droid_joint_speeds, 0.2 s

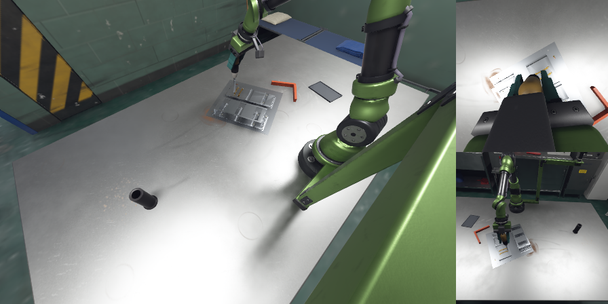R joints -1 23 -4 95 -4 45 -27, 520 -12 170, 40 3 -91, 12 -99 2, 37. Camera 31 455 531, 39 -35 -85, -66 -75 0

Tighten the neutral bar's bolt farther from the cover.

[0.00, -0.01, 0.00, -0.02, -0.01, 0.03, 0.00, 0.71]
